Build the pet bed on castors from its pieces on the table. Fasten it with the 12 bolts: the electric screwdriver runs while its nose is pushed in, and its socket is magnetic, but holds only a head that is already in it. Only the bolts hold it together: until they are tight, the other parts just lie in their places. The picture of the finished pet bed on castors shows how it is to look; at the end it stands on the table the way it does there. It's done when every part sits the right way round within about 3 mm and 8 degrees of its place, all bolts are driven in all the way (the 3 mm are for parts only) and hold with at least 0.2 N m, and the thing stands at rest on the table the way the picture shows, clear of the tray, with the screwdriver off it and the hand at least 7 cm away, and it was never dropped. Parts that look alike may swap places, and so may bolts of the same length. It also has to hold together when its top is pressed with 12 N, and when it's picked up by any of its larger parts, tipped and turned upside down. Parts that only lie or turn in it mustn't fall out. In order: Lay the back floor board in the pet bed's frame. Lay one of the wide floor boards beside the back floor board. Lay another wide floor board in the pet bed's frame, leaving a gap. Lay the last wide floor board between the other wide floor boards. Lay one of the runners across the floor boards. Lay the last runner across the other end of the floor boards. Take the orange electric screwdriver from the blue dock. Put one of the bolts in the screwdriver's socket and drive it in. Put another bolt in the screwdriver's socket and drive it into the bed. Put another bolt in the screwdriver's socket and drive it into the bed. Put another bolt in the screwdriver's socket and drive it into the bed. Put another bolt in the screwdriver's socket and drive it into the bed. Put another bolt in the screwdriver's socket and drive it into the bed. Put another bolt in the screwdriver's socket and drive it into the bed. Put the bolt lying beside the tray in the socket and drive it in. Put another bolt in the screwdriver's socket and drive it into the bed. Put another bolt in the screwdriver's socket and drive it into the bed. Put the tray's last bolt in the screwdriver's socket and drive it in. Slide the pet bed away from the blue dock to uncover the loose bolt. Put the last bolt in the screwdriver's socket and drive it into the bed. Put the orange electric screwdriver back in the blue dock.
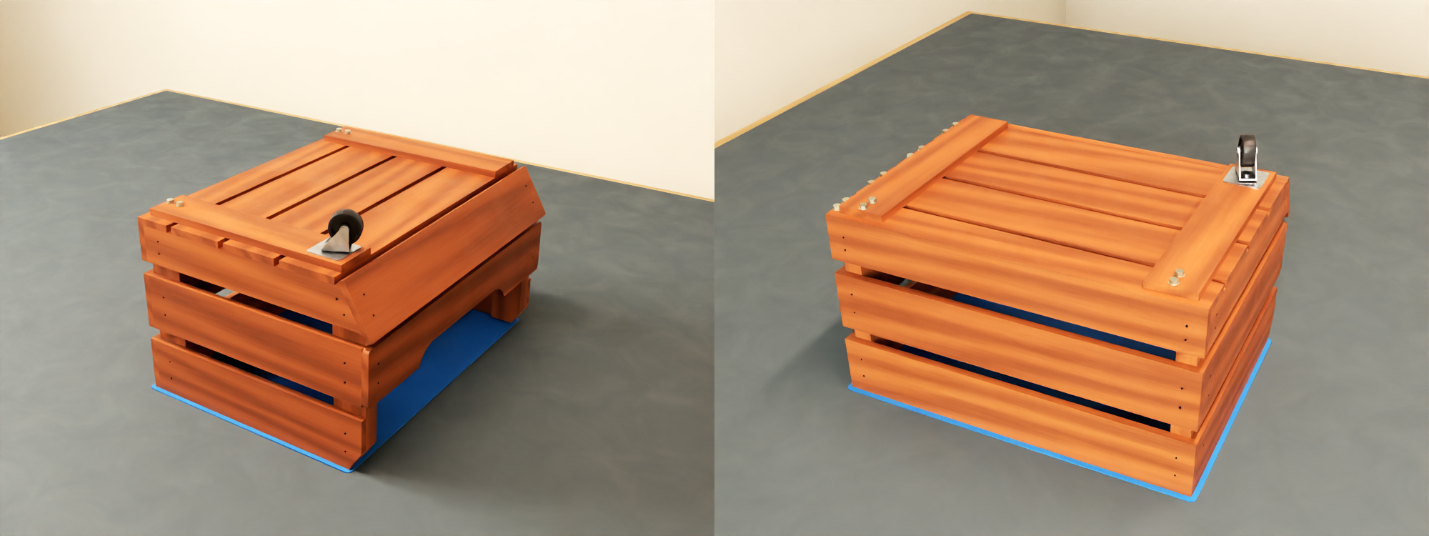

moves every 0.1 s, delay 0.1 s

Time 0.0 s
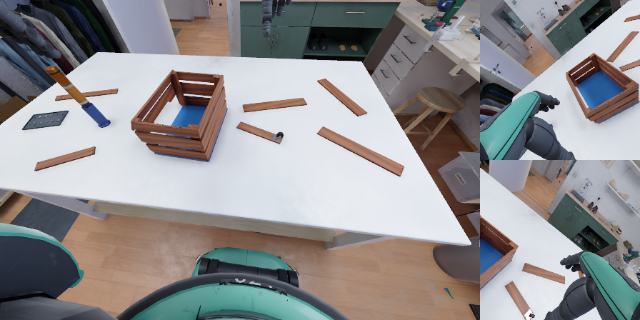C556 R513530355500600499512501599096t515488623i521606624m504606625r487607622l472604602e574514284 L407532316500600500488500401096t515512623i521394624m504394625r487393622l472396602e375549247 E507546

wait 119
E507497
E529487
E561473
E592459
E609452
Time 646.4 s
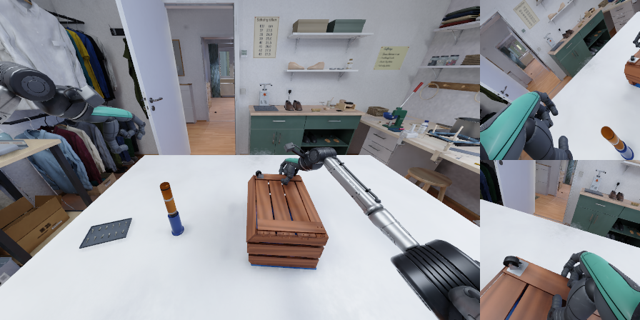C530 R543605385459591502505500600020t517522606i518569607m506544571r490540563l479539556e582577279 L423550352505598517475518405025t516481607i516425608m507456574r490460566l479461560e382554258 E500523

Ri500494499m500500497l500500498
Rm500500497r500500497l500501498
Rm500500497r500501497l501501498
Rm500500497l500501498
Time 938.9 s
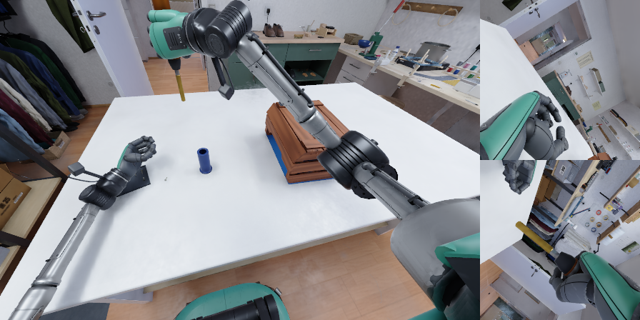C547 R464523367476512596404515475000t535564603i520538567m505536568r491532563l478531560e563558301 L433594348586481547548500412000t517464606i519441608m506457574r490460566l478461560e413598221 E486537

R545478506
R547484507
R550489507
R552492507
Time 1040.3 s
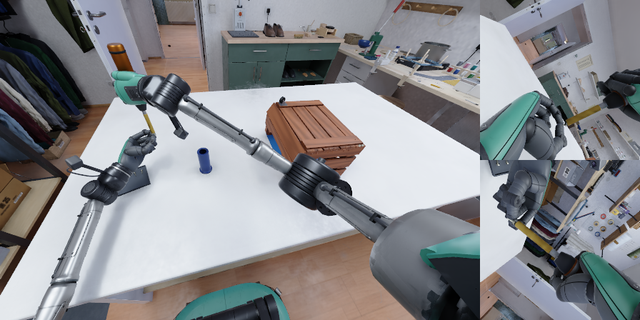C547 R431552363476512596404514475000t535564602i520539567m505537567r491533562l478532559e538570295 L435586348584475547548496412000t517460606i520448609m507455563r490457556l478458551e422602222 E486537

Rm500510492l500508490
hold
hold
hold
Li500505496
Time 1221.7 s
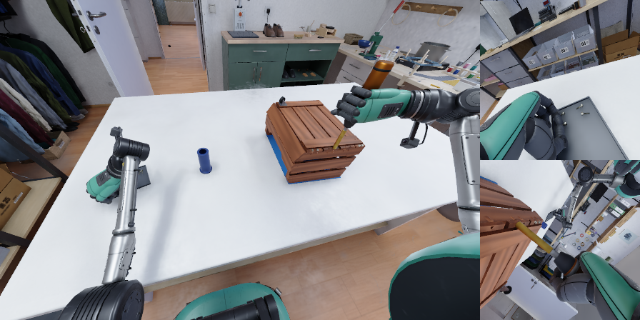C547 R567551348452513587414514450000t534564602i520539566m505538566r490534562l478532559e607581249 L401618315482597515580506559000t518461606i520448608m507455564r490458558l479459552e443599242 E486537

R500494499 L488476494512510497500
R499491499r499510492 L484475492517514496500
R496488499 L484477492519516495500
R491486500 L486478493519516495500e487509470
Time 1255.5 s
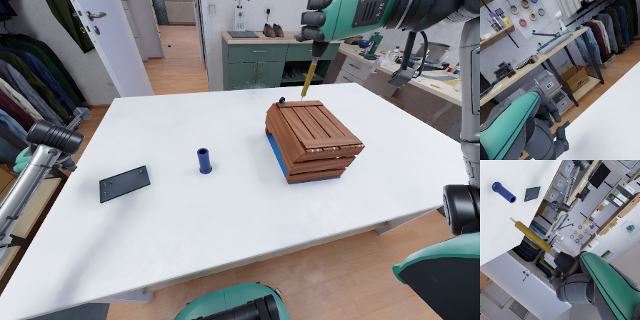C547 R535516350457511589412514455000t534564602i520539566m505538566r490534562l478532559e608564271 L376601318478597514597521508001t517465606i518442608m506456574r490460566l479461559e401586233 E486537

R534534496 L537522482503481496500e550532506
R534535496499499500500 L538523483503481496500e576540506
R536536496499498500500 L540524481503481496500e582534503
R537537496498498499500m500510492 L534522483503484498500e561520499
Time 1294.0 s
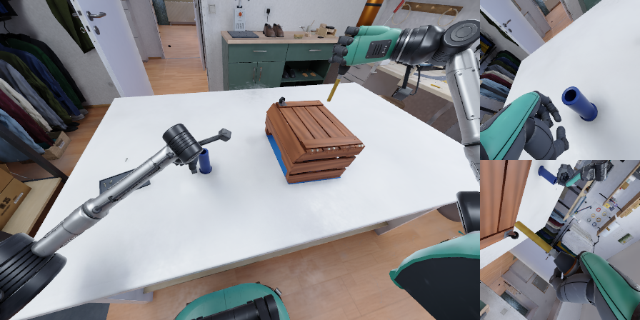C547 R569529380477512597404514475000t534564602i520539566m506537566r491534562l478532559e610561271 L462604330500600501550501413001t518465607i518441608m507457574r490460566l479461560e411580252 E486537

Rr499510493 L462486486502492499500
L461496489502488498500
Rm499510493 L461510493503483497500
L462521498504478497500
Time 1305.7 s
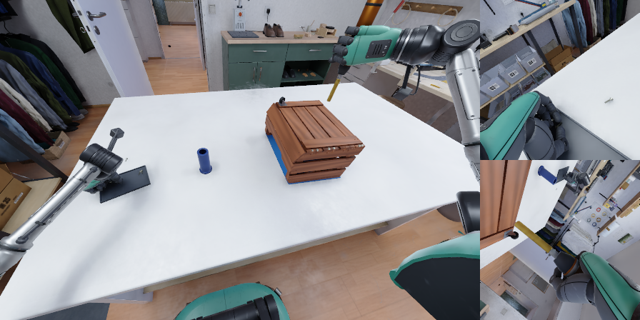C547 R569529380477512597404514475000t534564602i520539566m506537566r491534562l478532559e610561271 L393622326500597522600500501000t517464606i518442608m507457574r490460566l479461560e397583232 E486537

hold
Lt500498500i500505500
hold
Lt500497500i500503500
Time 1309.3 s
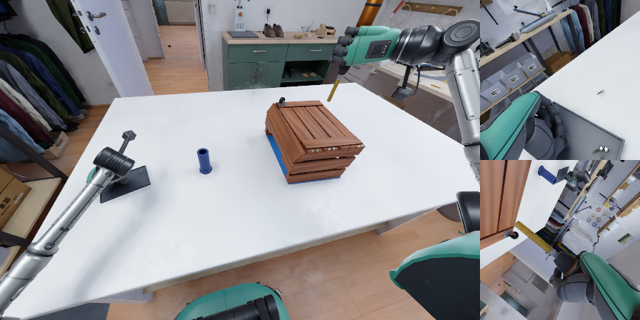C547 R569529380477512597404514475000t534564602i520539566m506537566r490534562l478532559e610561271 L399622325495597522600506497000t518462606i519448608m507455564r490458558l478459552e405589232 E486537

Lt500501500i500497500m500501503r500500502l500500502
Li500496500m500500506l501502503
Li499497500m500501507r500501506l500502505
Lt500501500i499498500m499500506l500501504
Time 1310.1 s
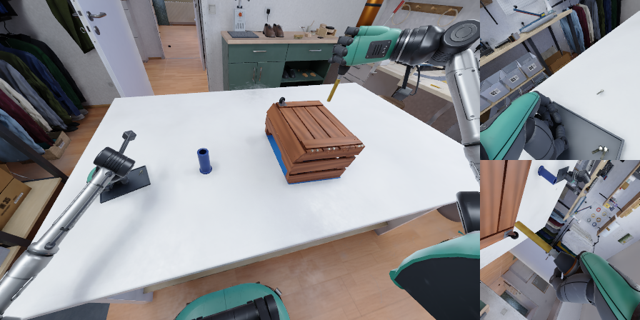C547 R569529380477512597404514475000t534564602i520539566m506537566r491534562l478532559e610561271 L399622326495597522600506497000t518464606i518442608m506457573r490460565l479461559e405589232 E486537

L500495499l500500501
L500494500
L499495499
L499497499
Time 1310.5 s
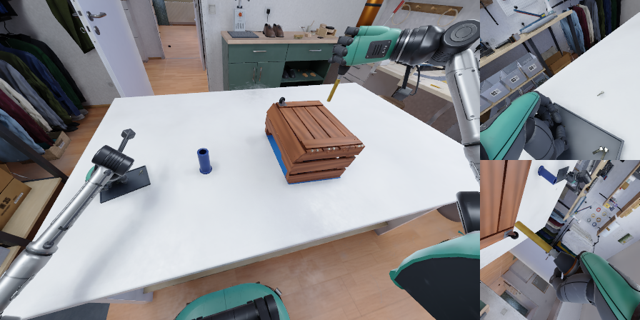C547 R569529380477512597404514475000t534564602i520539566m506537566r491534562l478532559e610561271 L399620325495597523600506497000t518464606i518442608m506457574r490460565l478461560e405589232 E486537

Rr499510492
Rm499510494
hold
hold
hold
Rm500510493
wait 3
Rr499510493
hold
L500498500
Rl500509489 L500496499
L500493499500502500500
L499489500500506500500
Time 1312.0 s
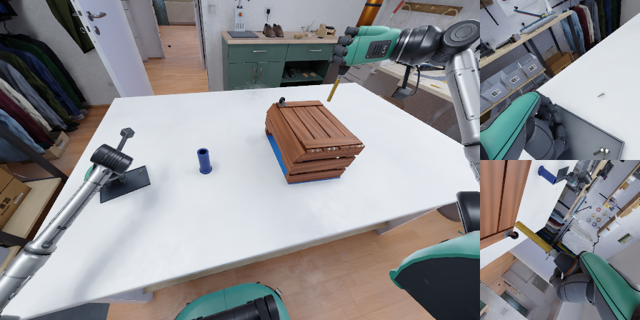C547 R569529380477512597404514475000t534564602i520539566m505537566r491534562l478532559e610561271 L399619325495597522600506497000t518464606i518442608m506457574r490460565l478461560e404589232 E486537

L499485501500513500500
L498482501500522500500
L498481501499529500500e474485480
L498480501499532500500
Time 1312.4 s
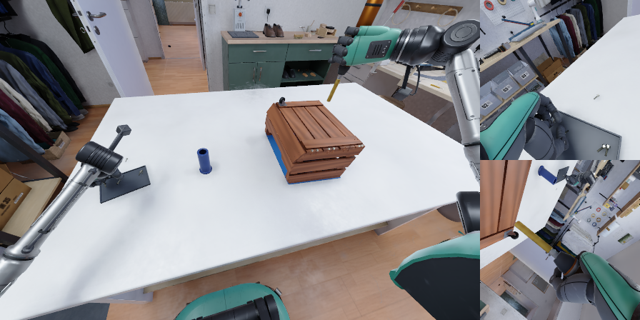C547 R569529380477512597404514475000t534564602i520539566m505537566r491534562l478532559e610561271 L398612326500597522596506474000t518464606i518442608m506457574r490460565l478461560e397585227 E486537

L498480501499533499500i500499500
L498481502499534499500
L497484502500534499500
L498489502500534499500
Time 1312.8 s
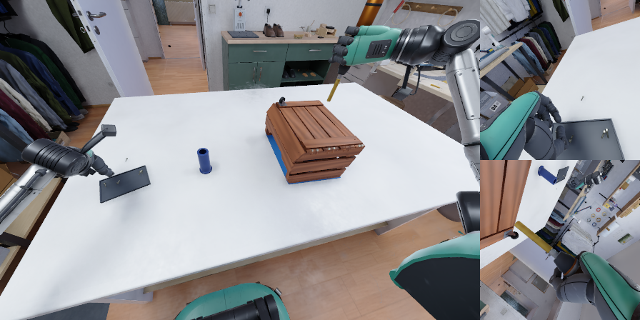C547 R569529380476511597404514475000t534564602i520539566m505538566r491534562l478532559e610561271 L398605327510598518573505432000t518464606i518442608m506457574r490460565l478461560e388577219 E486537

L498493502499534499500
L497496503499534499500i500501500
L497497503499534499500
L498498503500534499500
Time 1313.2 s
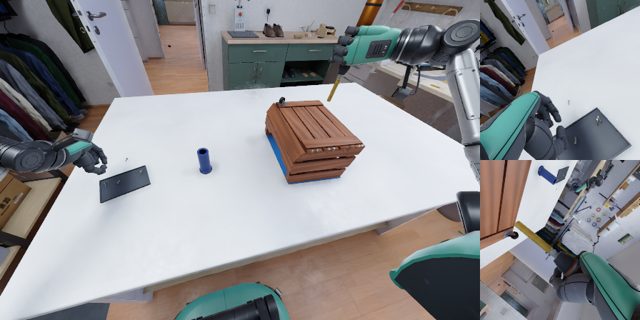C547 R569529380477511597404514475000t534564602i520539566m505538566r491534562l478532559e611561271 L397602327517598509533503406000t518464606i518442608m506457574r490460565l478461560e383571217 E486537

L498498503500534499500
L498499503499534499500
L499501503499534499500
L499506503499534499500
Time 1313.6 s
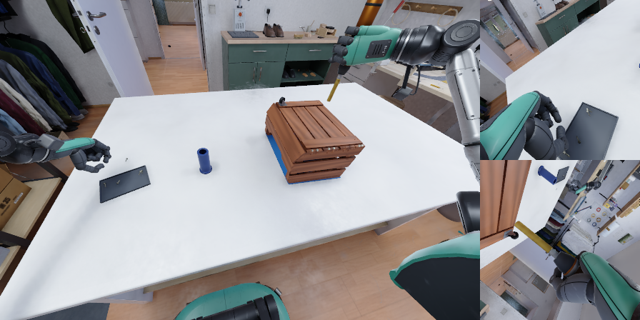C547 R569529380477512597404514475000t534564602i520539566m505538566r491534562l478532559e611561271 L397602328520598498484501401000t518464606i518442608m506457574r490460565l478461560e384569224 E486537

L499511502499534499500
L499514502499534500500
L500516503500534500500t500501500i500499500
Rm500510493 L500516503500533500500
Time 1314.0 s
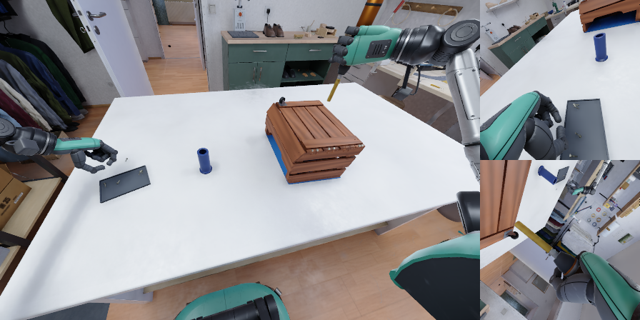C547 R569529380477512597404514475000t534564602i520539566m505538566r491534562l478532559e611561271 L397607329518598487440501420000t518464606i518442608m506457574r490460565l478461560e390568239 E486537

Ri500508491 L499516502499530500500
L499515501499523501500
L500513501500515501500
Rr498510492 L499510500500507500500
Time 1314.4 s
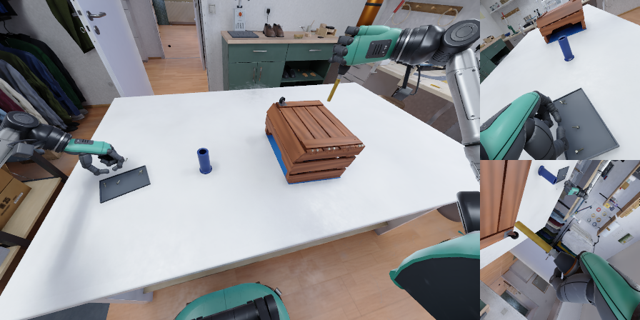C547 R569529380477512597404514475000t534564602i520539566m506538566r491534562l478532559e611561271 L396613330512597481414500449001t518465606i519441608m506457574r490460565l478461560e397564253 E486537

L499506499500502500500
hold
Rl499509489
hold
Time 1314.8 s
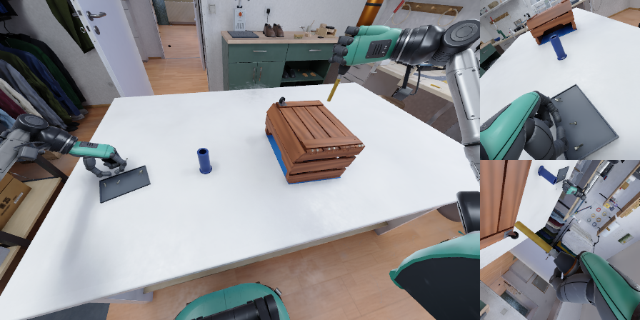C547 R569529380477512597404514475000t534564602i520539566m506537566r490534562l478532559e611561271 L396616330511597480412500452001t518465606i519441608m506457574r490460565l478461560e398563254 E486537

L500500500
hold
hold
Rr499510493
hold
Rl500509488
hold
Ri501507491
hold
hold
Rr499510492
hold
hold
hold
hold
hold
hold
hold
hold
hold
hold
Rr499510493
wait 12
L501501498500501500500
L503504495500502500500
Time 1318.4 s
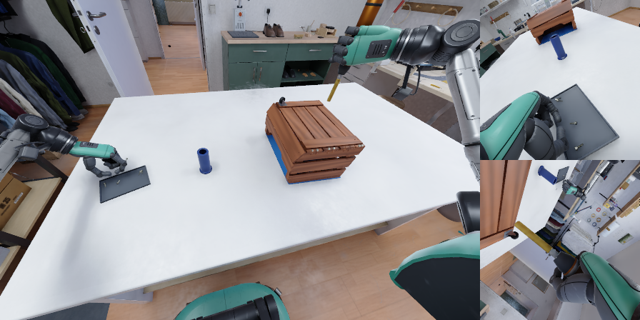C547 R569529380477512597404514475000t534564602i520539566m506537566r491534562l478532559e611561271 L396616330511597481412500452001t518465606i519441608m506457574r490460565l478461560e398563254 E486537

L505506493500503500500
L506508492500503500500
L505507493500503500500
L503507495
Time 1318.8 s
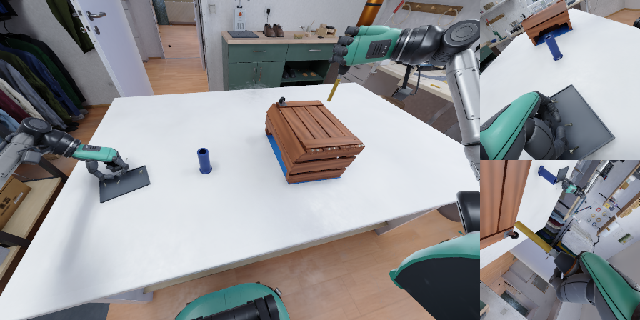C547 R569529380477512597404514475000t534564602i520539566m506537566r491534562l478532559e611561271 L398619327510597480410500456001t518465606i519441608m506457574r490460565l478461560e398566251 E486537

L501506497500501500500
L501506499
L500504499
L500503500
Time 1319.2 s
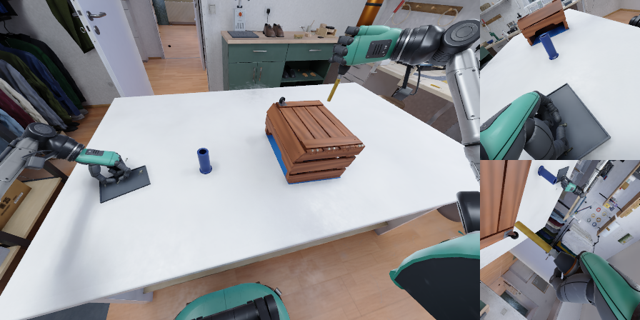C547 R569529380477512597404514475000t534564602i520539566m506537566r491534562l478532559e611561271 L399621326510597480410500457001t518465606i519441608m506457574r490460565l478461560e398567251 E486537

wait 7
Ri500508491
hold
Li500501500
L500500499t500495500i500505500
Rm499510493
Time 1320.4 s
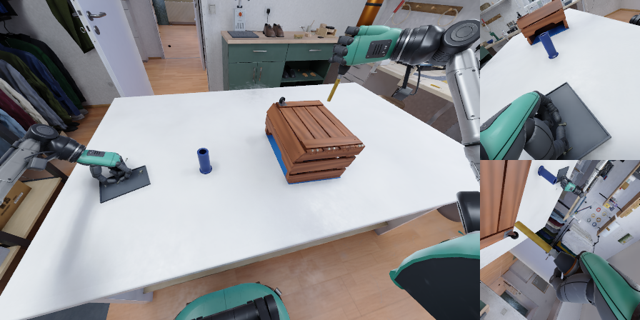C547 R569529380477512597404514475000t534564602i520539566m506537566r491534562l478532559e611561271 L399622326510597480410500457001t518465606i519442608m506457574r490460565l478461560e398567251 E486537

Lt500496500i501505500
L499501500t500498500i501505500
Lt500498501
Lt500501500i500501500
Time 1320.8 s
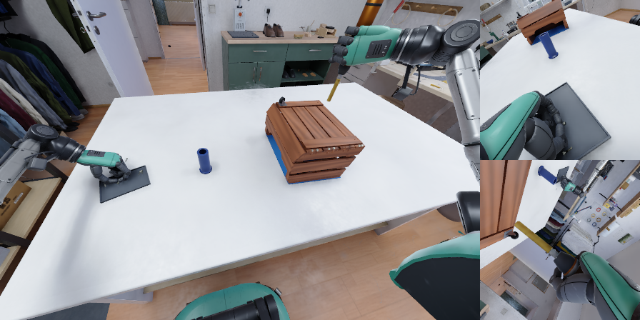C547 R569529380477512597404514475000t534564602i520539566m505537566r491534562l478532559e610561271 L399622326510597480410500457000t518460606i519447608m506457574r490460565l478461560e398567252 E486537

Rm500510493 L500501499t500499498i500502498m500500499r500500499l500500499
Lt500498497i500503497m500500497r500500497l501500497
L500500499t500496498i500504498
Lm500500497r500500497
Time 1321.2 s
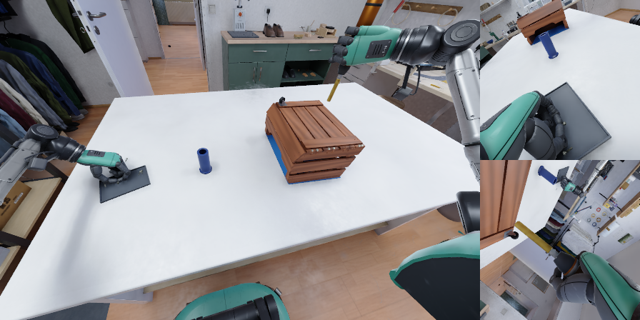C547 R569529380477512597404514475000t534564602i520539566m505537566r491534562l478532559e610561271 L399622326510597480410500457000t518461605i519448607m506457572r491460564l479461558e398567251 E486537

Lm500500497r500500497l500500498
Lm500500497l500500498
Lt501497499m500500497r499500497l500500498
Lm500500497l500499498
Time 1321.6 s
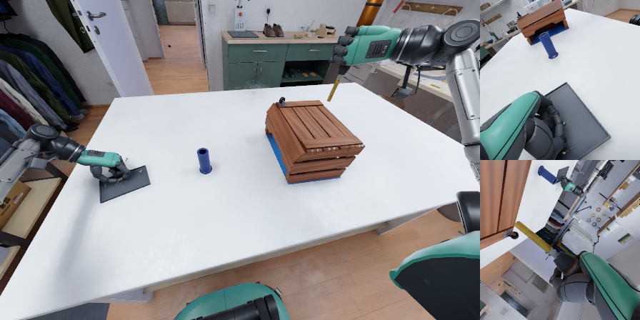C547 R569529380477512597404514475000t534564602i520539566m505537566r491534562l478532559e610561271 L399622326510597480410500457000t517460606i519448608m506456569r491460560l479461555e398567251 E486537

Lm500500497r500499498
Ll500499498
Ri501507490 Lm500499498
Lr499499499l500499499e509508503
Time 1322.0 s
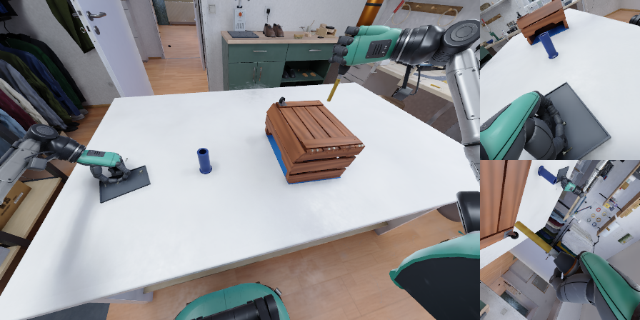C547 R569529380477512597404514475000t534564602i520539566m505537566r491534562l478532559e610561271 L399622326510597480410500457000t518461606i519448608m506456565r490459558l478460553e398567251 E486537

Rm500510493r498510492
L500501499
hold
hold
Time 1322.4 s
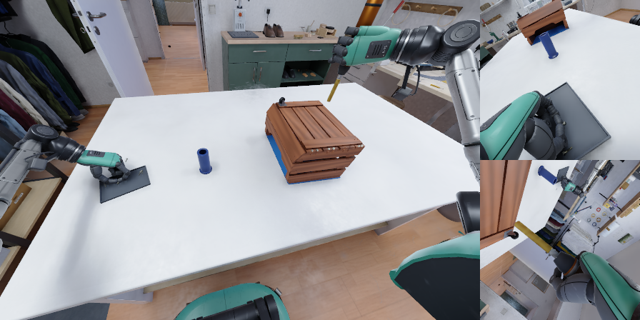C547 R569529380477512597404514475000t534564602i520539566m505537566r490534562l478532559e610561271 L399622326510597480410500457000t518461606i519448608m506455565r490458558l478459552e400569252 E486537

Ri501508491
hold
Rr499510492
hold
hold
Rr499510493
hold
Ri500508491
Lt500497499
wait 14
R498499499
R492500498i501508491 L500499500
R483502497 L500497500
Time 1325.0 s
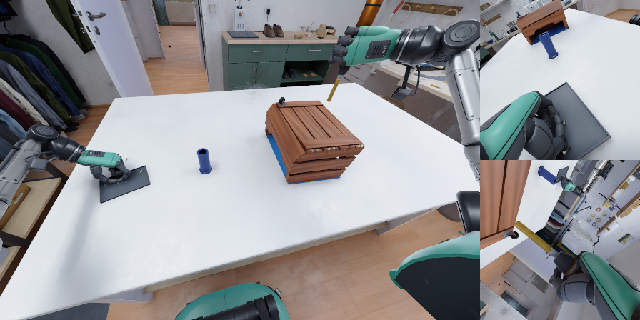C547 R568529380477511597404514475000t534564602i520539566m505537566r491534562l478532559e610561271 L399622326510597480410500457000t518461606i519448608m506455565r490458558l478459552e400569252 E486537

R470504496m500510494 L500493500i501504497
R460505495 L500488500500499499500
R454506494e497502503 L502485501499497496500
R452506493 L505484503497494492500
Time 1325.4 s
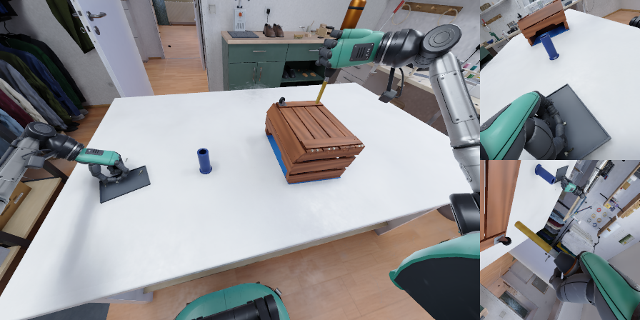C547 R555531379477512597404514475000t534564602i520539566m506538566r491534562l478532559e609562272 L399619326511597480410501456000t518460606i519448608m506455565r490458558l478459552e400569252 E486537

R452507492 L509486506495490487500
R451506492 L511489509495487483500
R451507492 L511491509494485482500
R451506492 L511492509494485481500
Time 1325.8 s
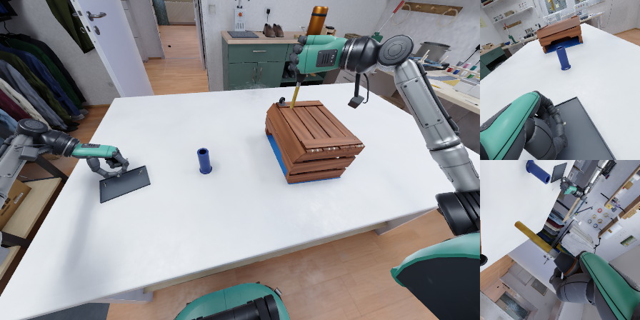C547 R535535376477512597404514475000t534564602i520539566m506538567r491534562l478532559e605564275 L403613329533591477420515442000t518460606i519448608m506455565r490458558l478459552e402567255 E486537

R452506493 L512492509494485481500
R452506493m499510493 L513492508494485481500
R452507493 L512492508494485481500
R451507492 L512492508494485481500
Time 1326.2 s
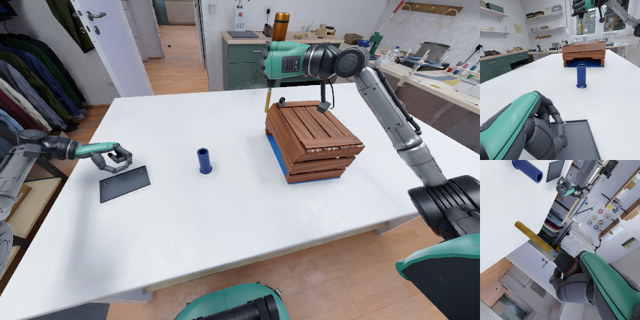C547 R515538374477512597404514475000t534564602i520539566m505538566r491534562l478532559e597567282 L410609333561576479440528425000t518460606i519448608m506455565r490458558l478459552e404569255 E486537

R451506492 L513492508494485481500
R451506493 L514493508494484481500
R451506493m500510493 L514493508494484480500
R451507493 L514494507494485480500
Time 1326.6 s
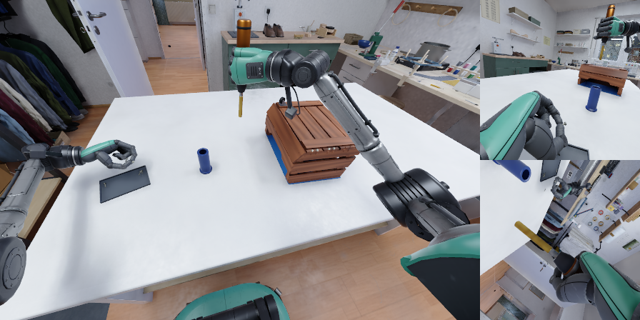C547 R494541371477512597404515475000t534564602i520539566m505538566r491534562l478532559e584572288 L416605337583555490467533412000t518460606i519448608m506455565r490458558l478459552e407579249 E486537

R451506493 L514494507494485481500
R451506494e459509509 L514494507494485481500e513527477
R452506493 L514493506494485480500
R452507493 L515493506494485480500
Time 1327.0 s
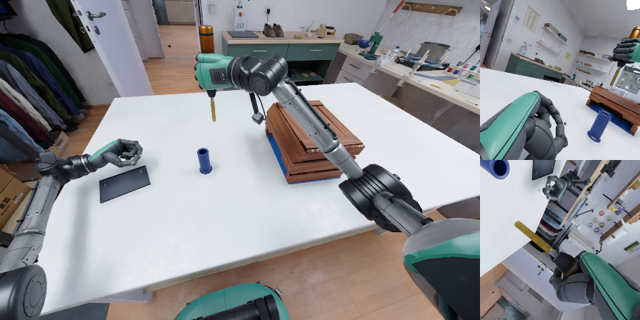C547 R474544369477512597404514475000t534564602i520539566m505538566r491534562l478532559e567575292 L422602341595530505496530405000t518460606i519448608m506455565r490458558l478459552e412589241 E486537

R452506493 L515492507494484481500
R452506492i500508491 L516493507494484481500
R451507492e465495503 L516493506494485481500
R452506492e472485508 L516493506494485481500e522516478
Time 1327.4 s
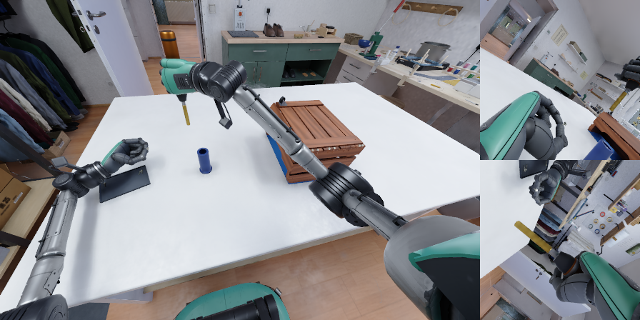C547 R454547366477512597404515475000t534564602i520539566m505538566r491534562l478532559e552575294 L428598345597504525524518405000t518460606i519448608m506455565r490458558l478459552e423599232 E486537

R453507493e473484507 L515492506495485482500e513512477
R457507494 L514492505495487484500e507509479
R466507495 L510489503496491488500
R477506497 L507487502498495493500
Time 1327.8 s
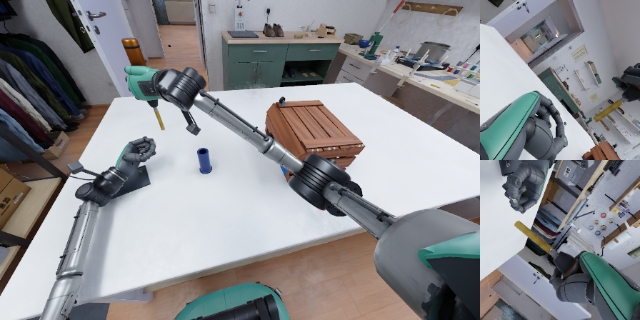C547 R435550364477512597404515476000t534564602i520539566m505538566r491534562l478532559e540570295 L434594348588484544545502411000t518460606i519448608m506455565r490458558l478459552e426603224 E486537

R489505498 L504487501500498497500
R497502499 L502489500500499499500
L500493499
R500500500
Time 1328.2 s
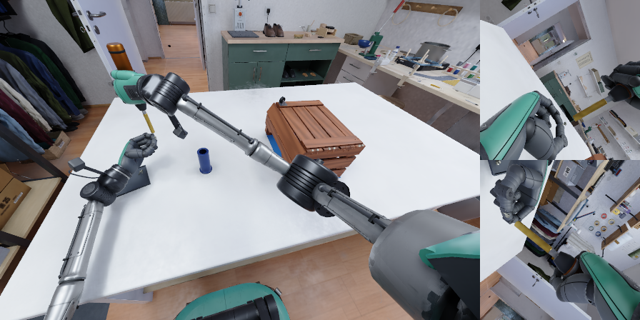C547 R431552363477512597404515475000t534564602i520539566m505538566r491534562l478532559e537570294 L435589348586481547548499412000t518460606i519448608m506455565r490458558l478459552e426603223 E486537

hold
L501499500
Rl500509488 L501499500
hold
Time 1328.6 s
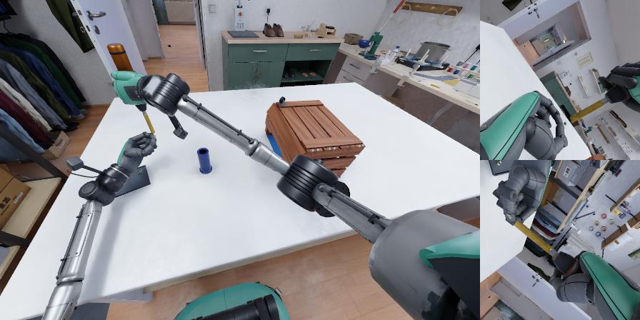C547 R431553363477512597404515475000t534564602i520539566m505538566r491534562l478532559e537570294 L435589348586481547548499412000t518460606i519448608m506455565r490458558l478459552e426603223 E486537

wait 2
Lt500497498
hold
Ri501508491
hold
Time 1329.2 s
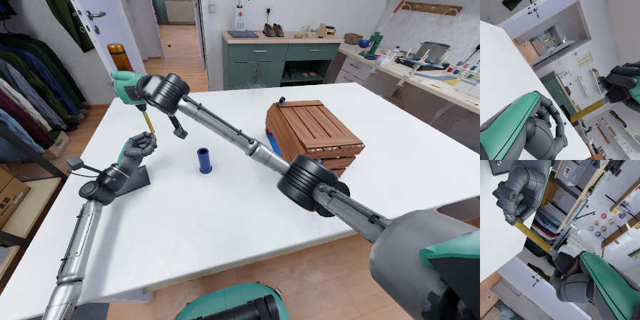C547 R431553363477512597404515475000t534564602i520539566m505538566r491534562l478532559e537570294 L435589348586481547548499412000t518460606i519448608m506455565r490458558l478459552e426603223 E486537

hold
hold
hold
Rm500510492
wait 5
Rm500510493
Li501503498
hold
hold
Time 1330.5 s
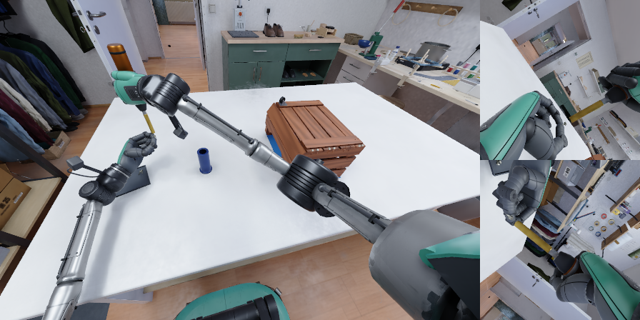C547 R431553363477512597404515475000t534564602i520539566m506537566r491534562l478532559e537570294 L435589348586481547548499412000t518460606i520448608m506455565r490458558l478459552e426603223 E486537

Li500503498
hold
hold
hold
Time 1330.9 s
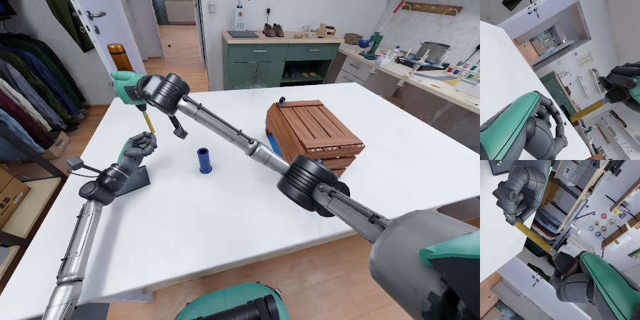C547 R431553363477512597404515475000t534564602i520539566m506537566r491534562l478532559e537570294 L435589348586481547548499412000t517460606i519448608m506455565r490458558l478459552e426603223 E486537

hold
hold
hold
hold
Rm499510493
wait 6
Rm500510493
hold
Ri500508491
hold
hold
hold
Rl499509488
hold
hold
hold
Lt501496498
L500498500500500499500t501495498i501504498m500500499r500499499l500500499
Rl500509488 L500496501499500497500
L500495501499500496500
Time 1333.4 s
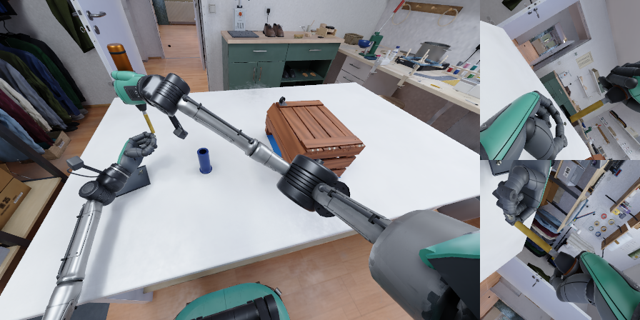C547 R431553363477512597404515475000t534564602i520539566m505537566r491534562l478532559e537570294 L435588348586480547548499412000t518460606i519448608m506455564r490458557l478459552e426603223 E486537

L501495500500500496500m500500499r500499499
L501496500501500497500t500495497
L501498500501500498500
hold
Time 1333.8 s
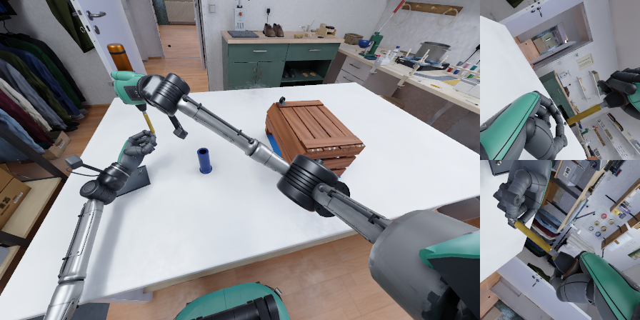C547 R431553363477512597404515475000t534564602i520539566m505537566r491534562l478532559e537570294 L435587349585476547548496412000t517460606i520448608m506455563r490457556l478459551e427603223 E486537

L500499499i501505497
hold
hold
Li500505497
